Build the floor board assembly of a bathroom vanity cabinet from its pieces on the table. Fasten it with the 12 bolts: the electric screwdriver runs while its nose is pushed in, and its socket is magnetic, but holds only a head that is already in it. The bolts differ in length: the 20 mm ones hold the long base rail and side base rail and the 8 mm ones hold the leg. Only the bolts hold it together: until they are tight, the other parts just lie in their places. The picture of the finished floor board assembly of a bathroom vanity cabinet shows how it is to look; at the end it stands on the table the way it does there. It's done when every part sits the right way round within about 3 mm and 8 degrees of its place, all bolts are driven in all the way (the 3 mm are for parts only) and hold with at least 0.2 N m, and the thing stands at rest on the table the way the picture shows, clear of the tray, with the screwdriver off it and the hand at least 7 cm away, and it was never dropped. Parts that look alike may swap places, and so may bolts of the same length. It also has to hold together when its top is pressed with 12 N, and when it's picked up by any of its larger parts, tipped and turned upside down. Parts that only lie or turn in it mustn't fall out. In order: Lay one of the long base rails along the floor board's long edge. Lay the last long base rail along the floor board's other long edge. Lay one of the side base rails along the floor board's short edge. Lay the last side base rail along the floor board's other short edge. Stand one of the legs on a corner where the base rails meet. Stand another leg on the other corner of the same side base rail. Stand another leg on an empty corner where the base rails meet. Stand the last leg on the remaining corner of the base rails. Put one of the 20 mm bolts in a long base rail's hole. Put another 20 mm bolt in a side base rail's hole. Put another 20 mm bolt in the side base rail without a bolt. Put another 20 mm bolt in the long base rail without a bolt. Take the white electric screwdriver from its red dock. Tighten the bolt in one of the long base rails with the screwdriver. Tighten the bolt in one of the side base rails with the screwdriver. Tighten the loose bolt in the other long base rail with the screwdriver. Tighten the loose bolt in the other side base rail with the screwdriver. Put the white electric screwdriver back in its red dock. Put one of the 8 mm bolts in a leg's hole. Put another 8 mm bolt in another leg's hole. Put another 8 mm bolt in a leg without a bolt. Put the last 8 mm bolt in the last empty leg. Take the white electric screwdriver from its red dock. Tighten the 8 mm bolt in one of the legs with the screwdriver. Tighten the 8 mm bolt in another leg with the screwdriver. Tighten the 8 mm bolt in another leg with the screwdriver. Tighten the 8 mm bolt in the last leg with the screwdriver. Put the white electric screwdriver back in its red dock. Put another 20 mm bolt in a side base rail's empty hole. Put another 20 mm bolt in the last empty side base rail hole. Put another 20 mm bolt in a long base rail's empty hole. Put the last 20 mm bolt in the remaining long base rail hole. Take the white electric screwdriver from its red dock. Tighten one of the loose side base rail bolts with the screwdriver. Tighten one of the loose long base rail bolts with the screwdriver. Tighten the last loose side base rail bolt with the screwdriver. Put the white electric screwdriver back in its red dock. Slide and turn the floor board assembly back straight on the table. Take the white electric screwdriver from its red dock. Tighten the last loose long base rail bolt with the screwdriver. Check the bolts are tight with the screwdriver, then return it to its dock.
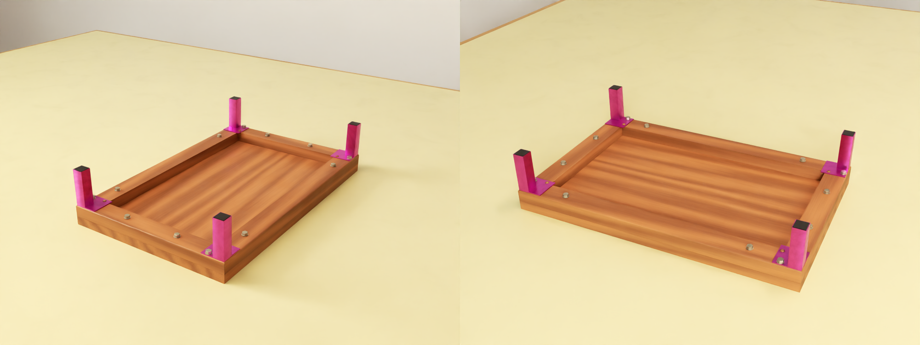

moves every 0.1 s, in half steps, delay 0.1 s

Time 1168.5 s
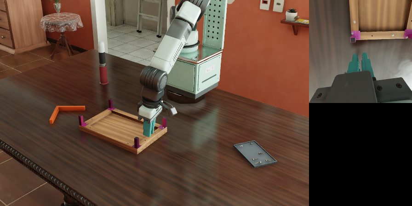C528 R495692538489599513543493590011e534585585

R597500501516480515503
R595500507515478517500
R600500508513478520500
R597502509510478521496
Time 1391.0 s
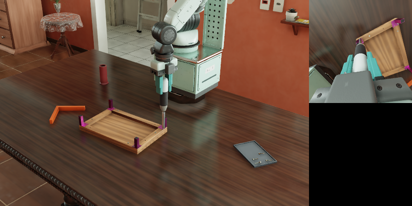C528 R507667575500600500420500441032e559555610

R500506500
hold
R500508500
hold
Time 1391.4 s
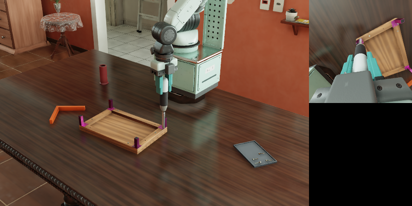C528 R507667575500600500420500441032e559555610

hold
hold
hold
hold
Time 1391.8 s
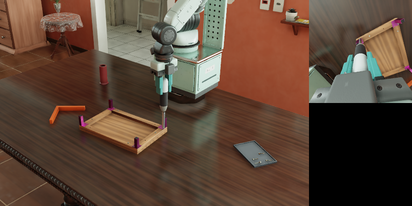C528 R507667575500600500420500441032e558556610

R500508500
hold
hold
hold
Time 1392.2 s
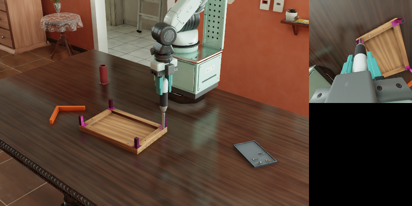C528 R507667575500600500420500441032e558556610

hold
hold
hold
R502508501
